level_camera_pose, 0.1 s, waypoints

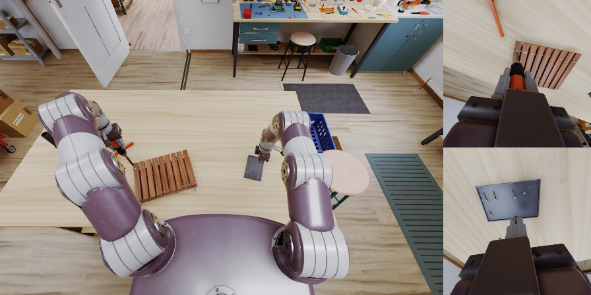R 214 884 499, 0 100 0, 17 0 99, 2. L -466 705 470, 0 100 -1, 95 0 31, 31. Base. Camera 1714, 0 83 55, 100 0 0
R554721375500600500517500599002 L384676368500600499595500531031 B500500500

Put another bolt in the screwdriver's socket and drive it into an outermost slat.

R554715375501600499516500599000 L383671367500600499595500531000 B500499500
